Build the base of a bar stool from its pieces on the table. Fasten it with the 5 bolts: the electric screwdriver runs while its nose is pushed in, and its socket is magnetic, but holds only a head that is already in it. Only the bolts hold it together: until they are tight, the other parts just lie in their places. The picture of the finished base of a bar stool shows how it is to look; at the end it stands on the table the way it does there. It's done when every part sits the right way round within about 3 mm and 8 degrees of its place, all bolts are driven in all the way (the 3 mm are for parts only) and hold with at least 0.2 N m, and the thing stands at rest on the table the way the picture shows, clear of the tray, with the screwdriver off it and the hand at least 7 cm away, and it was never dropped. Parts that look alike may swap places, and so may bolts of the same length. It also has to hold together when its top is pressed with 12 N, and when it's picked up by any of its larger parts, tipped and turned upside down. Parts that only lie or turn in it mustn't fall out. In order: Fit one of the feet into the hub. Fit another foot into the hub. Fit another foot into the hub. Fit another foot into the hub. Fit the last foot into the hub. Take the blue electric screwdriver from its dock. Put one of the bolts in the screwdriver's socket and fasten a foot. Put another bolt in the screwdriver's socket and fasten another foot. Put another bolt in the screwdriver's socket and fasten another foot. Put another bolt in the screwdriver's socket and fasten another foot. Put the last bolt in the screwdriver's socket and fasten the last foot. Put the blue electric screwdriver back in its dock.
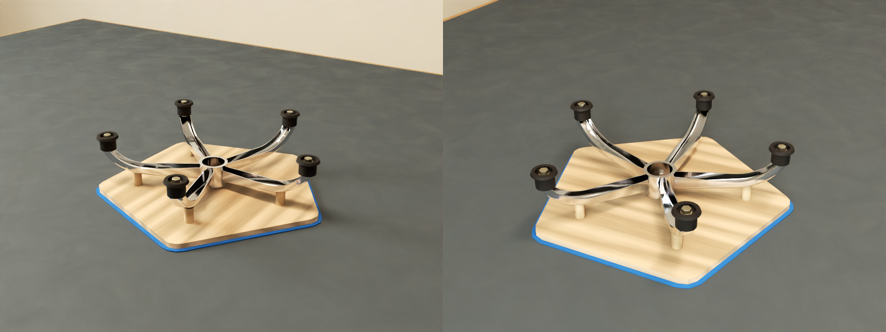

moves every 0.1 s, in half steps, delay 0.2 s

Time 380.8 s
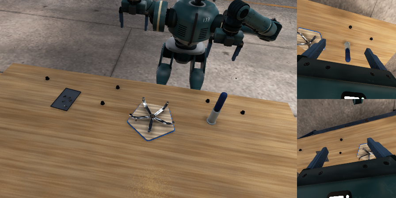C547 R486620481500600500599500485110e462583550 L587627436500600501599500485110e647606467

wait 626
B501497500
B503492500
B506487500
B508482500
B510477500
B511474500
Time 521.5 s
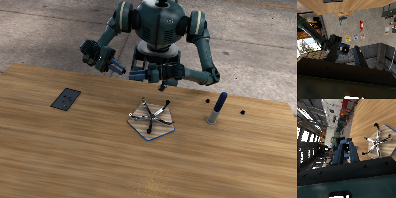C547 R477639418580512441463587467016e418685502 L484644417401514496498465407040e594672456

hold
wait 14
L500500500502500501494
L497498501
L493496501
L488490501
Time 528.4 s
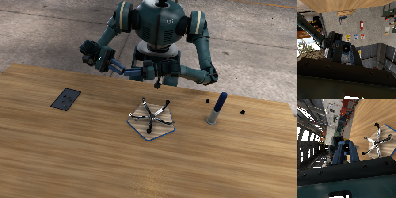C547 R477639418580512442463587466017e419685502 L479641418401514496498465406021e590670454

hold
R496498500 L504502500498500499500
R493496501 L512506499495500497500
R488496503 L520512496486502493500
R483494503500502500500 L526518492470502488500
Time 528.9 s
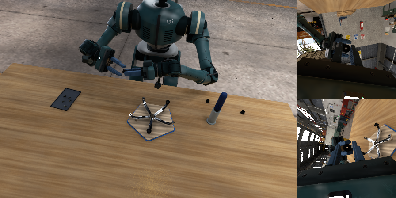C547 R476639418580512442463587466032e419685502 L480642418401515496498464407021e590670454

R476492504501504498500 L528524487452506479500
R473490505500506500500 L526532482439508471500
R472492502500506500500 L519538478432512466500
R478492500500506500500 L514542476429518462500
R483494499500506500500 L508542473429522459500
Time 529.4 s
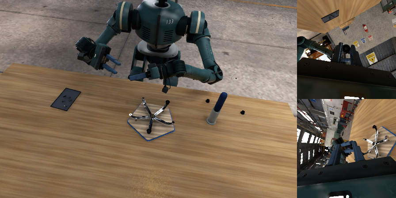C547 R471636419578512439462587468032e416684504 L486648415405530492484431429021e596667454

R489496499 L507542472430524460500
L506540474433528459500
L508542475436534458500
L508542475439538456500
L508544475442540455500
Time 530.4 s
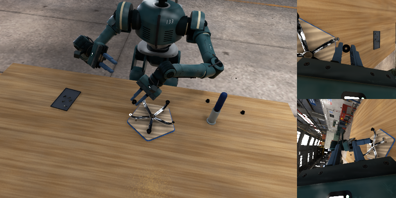C547 R468635419576512437461587469032e414683506 L491671402437575479428454551021e589650447

L504534497473536467500
L503526499483524479500
L501516498492514489500
hold
hold
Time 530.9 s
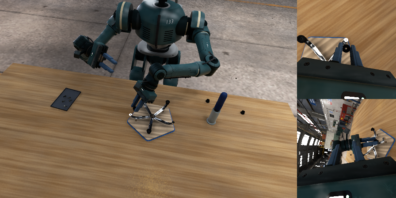C547 R467635419576511437461587469032e414683506 L491681400457587475447498585021e582646446

L500500500500500500500
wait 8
L500500500500500500508
L496500498
L492500494
L484502488
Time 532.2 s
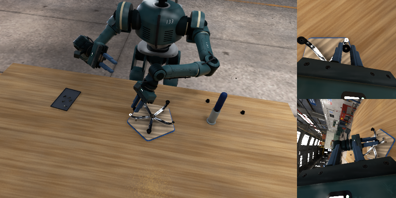C547 R468635419576511437461587469032e414683506 L491682399457587475448499585021e581646446

L480506486
L479508488
L483508490
L490510493
L497512496
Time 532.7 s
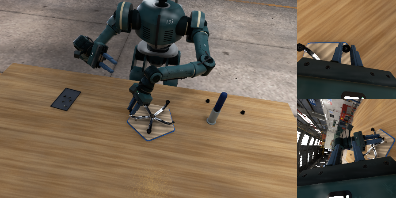C547 R468635419576511437461587469032e414683506 L487683396457587475448499585022e576645446

L500512500
L502512501
L503512499
L501510498
L500508500
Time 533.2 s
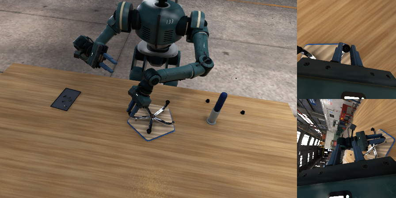C547 R467635419576511437461587469032e414683506 L486686396457587475448499585022e575647446

hold
hold
L500506500500500500500
hold
hold
hold
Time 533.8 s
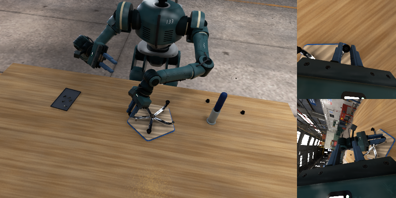C547 R468635419576511437461587469032e414683506 L486687396457586474448499585022e575647446

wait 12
L500506500500500500490
L500510500
L502512501
L502514501503504499500
L502516501503510499500
L502516501501516498500
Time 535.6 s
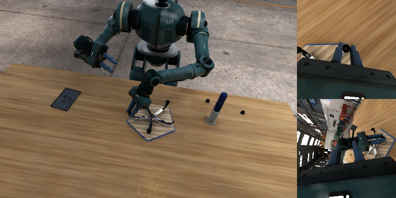C547 R468635419576511437461587469032e414683506 L486687396456586474449500586021e575648446

L502518501502518496500
L502516501502518496500
L502516501502520496500
L502516501502520496500
L502516501502518496500
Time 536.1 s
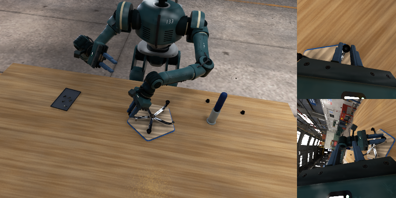C547 R468635419576511437461587469032e414683506 L486687396452586481462500593021e575648446

L502514501502516496500
L502514501501512498500
hold
L502514501
hold
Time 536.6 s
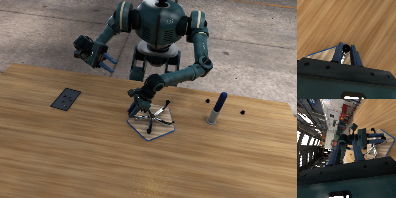C547 R468635419576511437461587469032e414683506 L486687396450586487475500597021e574648446

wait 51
L502514501504500497514
hold
hold
hold
hold
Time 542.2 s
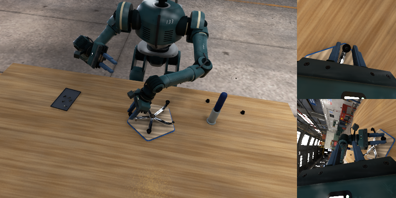C547 R467636419576511437461587469032e414683506 L486689396451586489475499597035e574649446

L500498500
L500494500
L500484500500498500500
L500474500501496498511
L510464502504488495500
L523458509507478494500
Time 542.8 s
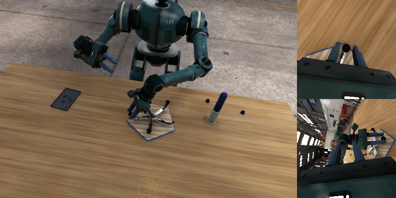C547 R468635419576511437461587469032e414683506 L486687396451586488475499597035e573648446

L544460514508470493500
L563470521511464490500
L579480529511458490500
L587492535510456489500
L594500536510456489500
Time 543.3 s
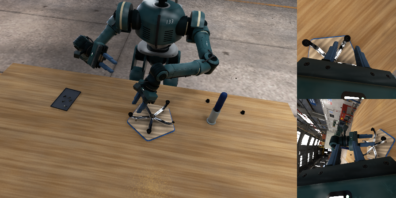C547 R467635419576511437461587469032e414683506 L495677399460590484453495588046e581642445

L593506533509456491500
L595508532507454490500
L595506532504454491500
L597504533504454491500
L601504535503454493500
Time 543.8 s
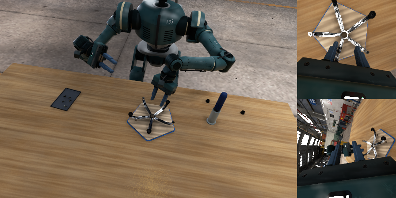C547 R468635419576511437461587469032e414683506 L521677408477595477420495560046e601640449

L601504535501454494500e570490535
Re504502497 L599504534499454493500
L598506531497454492500
L597508533496454494500
L596506535495454496500
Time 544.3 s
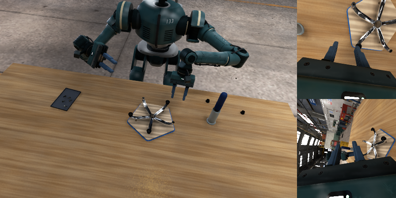C547 R468635419576511437461587469032e415683506 L548677418495595471402501520046e621639458

L593506538494454495500
L592508539492454494500
L592510539489456495500
L589518536488456497500
L587528531486456498500
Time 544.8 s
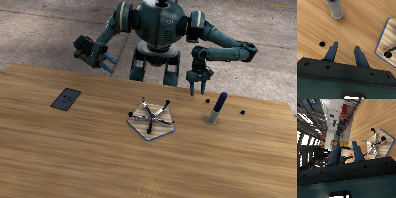C547 R467635419576511437461587469032e415683505 L575679428514593466403505475046e637639472

L571538523487462496500
L551546518488466497500
L528542511492476498500
L511532505494486499500
L502520501e497500496
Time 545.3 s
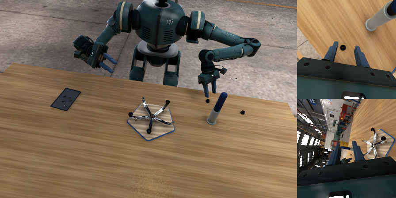C547 R468635419576511437461587469032e415683505 L594686435529588463418503443046e647640487

L500508500500498500500
L500500500
hold
hold
hold
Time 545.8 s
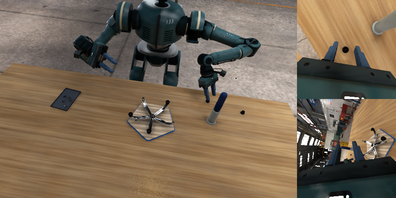C547 R467635419576511437461587469032e415683505 L597693436533587463424501434046e647641487

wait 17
L500502500500500500484
L498508499
L496516500
L495522502
L496524503
L498522504
L498518504
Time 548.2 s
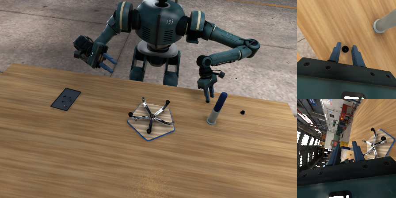C547 R467635419576511437461587469032e415683505 L596696436533587463424501435030e647642486

L498512499
L499506497
hold
hold
L500500500500500500470
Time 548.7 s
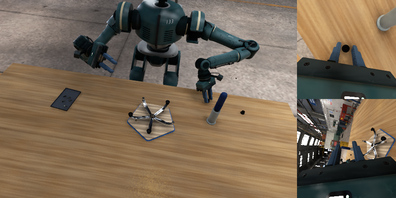C547 R467635419576511437461587469032e415683505 L596700436533587463424501435030e646644486

hold
hold
hold
hold
hold
hold
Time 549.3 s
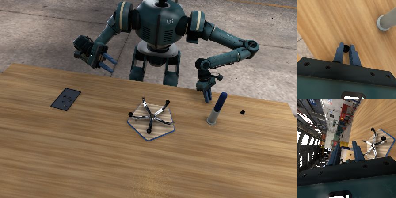C547 R468635419576511437461587469032e415683505 L596700436533587463424501435016e646644486

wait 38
R501502498502500501500 L500496500499498502500
R504504495506498501500 L500486500499498506500
R512510494512496499508 L495472497497494516500
R523518489521496499500 L483456494494488531500
R534524485529494500500 L464444492495482544500
R542530482536492499500 L442440488497476558500
R543532479538494500500 L424446484499472566500
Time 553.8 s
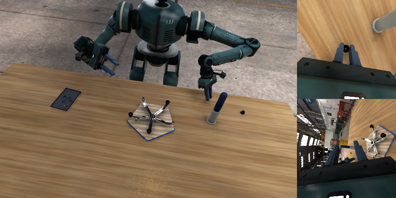C547 R470638417578517440462589476040e415681503 L594694435523590462429489431016e648641490

R545534479539494501500 L411454482504472571500
R544532481539496503500 L404460479508472571500
R545528484539498503500 L398464476514472569500e490502475
R546528491539498506500 L395468474519474567500
R550528497539498506500 L395470474525476569500
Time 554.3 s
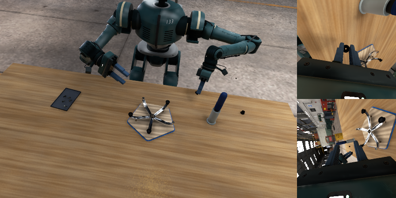C547 R483647412581537454462592507040e419675491 L573680431476590464467458415016e649639490

R547522500535500506500 L398472478530480567500
R540518504529500505500 L399470479534482567500
R531512506519500502500 L399470479538484565500
R518506504510500502500 L398468478541488562500
R506502501504500502500 L398468478545492559500
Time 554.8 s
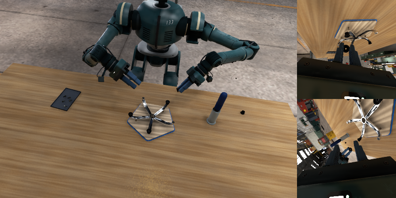C547 R495653411579553471458583538040e426669481 L544671425432569475511476404016e643643481

R502500501502500501500 L398472476548496556500
L402476478548500554500
L412478480544502547500
L428480483536504537500
L454486489524504525500
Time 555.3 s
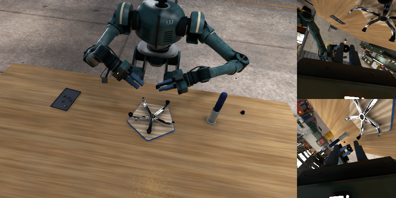C547 R498654412579556474457580542040e427668480 L519662419407534491518523404016e629656467

L476492495514502513500
hold
hold
hold
hold
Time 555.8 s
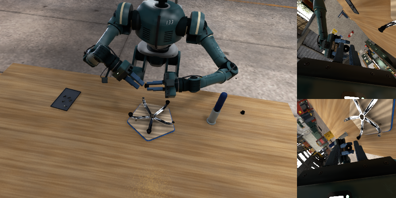C547 R498654412579556474457580542040e427668480 L505658416401510499506550414016e618665463

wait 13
R500502500500500500494
R504504502
R509506504
R515508505
R519508507
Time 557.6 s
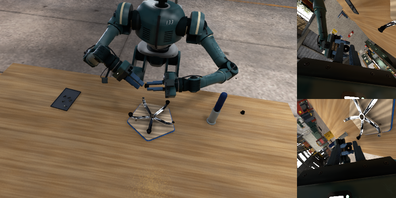C547 R498655412579556474457580542034e427669480 L505658416401511499506550414016e618665463

R521508508
R519510507
R512508503
R506504501
hold
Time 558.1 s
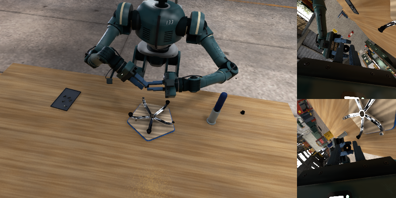C547 R503657413579556474457580542034e429670480 L505658416401511499506550414016e618665463

R502500501
R500500500500500500466
R500500500
hold
hold
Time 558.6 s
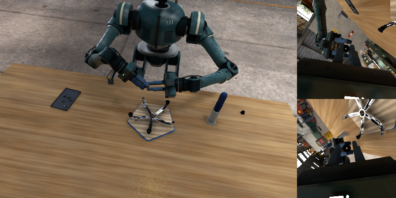C547 R504657414579556474457580542028e429671480 L505658416401511499506550414016e618665463

hold
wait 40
L500500500499500502516
hold
L500500500500500500500
hold
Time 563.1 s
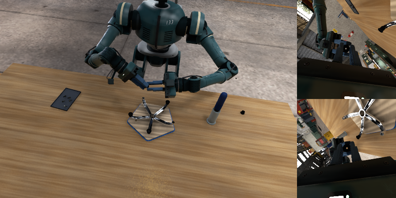C547 R504657414579556474457580542022e429671480 L505658416401510499506550413022e618665463

L500500500
R498500499 L502500501
R496498500 L505502503
R492496498 L518506504499500497500
R487494496497500501500 L530510507498500495514
R481496498495500506500 L546512515494500488500
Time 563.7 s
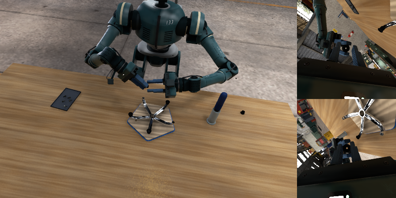C547 R503657414579556474457580542022e429671480 L506658416401510499506550413032e619665463

R477498502490500513500 L564516524490498480500
R482502509483498521500e488492506 L579518529487498472500
R489510515480498528500 L586518532484500464500
R496520522478496532500 L592516535483502461500
R501524529477496535500 L593514538484504459500
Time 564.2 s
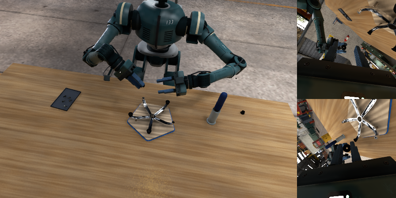C547 R498657414573561470449579535022e426669481 L520662421403525496515542410046e631658471

R506526529478496536500 L596514537485504457500
R509528527480494537500 L600514537483506456500
R509530524482492538500 L599514534485508457500
R508530526482492538500 L599514529487508458500
R507528528484492539500 L602516524487510458500
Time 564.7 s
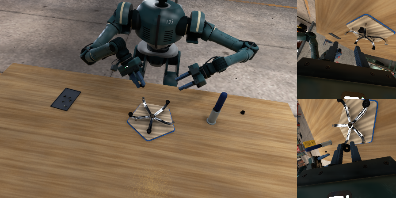C547 R499663421552574458424563517022e423666482 L547666431420559491524518405046e646643486

R508528526486492538500 L601518521488510456500
R508530521488492539500 L601516515489510457500
R505534518489492541500 L605516508492512456500
R501536512491492538500 L605514499494512457500
R499538506492492536500 L606512491494512457500
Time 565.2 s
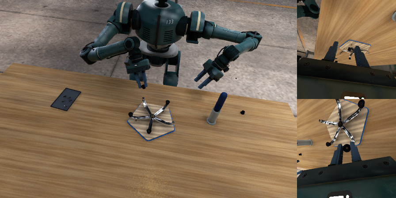C547 R501672428526582449405532503022e425663479 L575671437448585488519497402046e653636500

R498532504495494529500 L603512483495514455500
R500524500497496521500e511488490 L602514471496514456500
R501514498499496511500 L597514464498514457500
R500506500500498504500e497484496 L594514461499514455500
R500502500 L593516458501514456500
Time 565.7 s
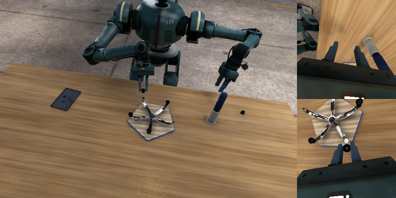C547 R501680430504583444400502496022e430660475 L604675434484598486503487401046e654635503

L595520454503514457500
L592528455504514455500
L586536463505514456500
L569544471506512461500
L549552477506510465500
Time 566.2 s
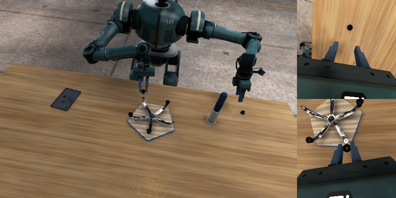C547 R502681430503583444400500495022e429658475 L630680423522597487485490402046e652638497

L530546483504508473500
L513534491501506483500
L504520495
hold
hold
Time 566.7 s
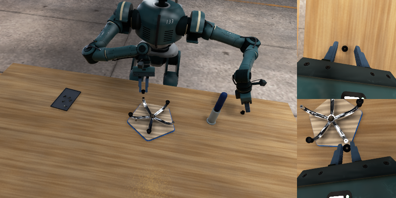C547 R502681430503583445400500495022e429658475 L642691418547587488475500403046e649642492

hold
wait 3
L500500500501500498500
hold
L500500500500500500500
hold
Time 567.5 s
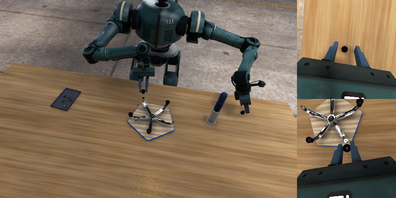C547 R502681430503583445400500495022e429658475 L642692417548587488475500403046e649642492

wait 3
R500500500500500500508
R503502495
R503504488
R504504482499500502500
R502502477
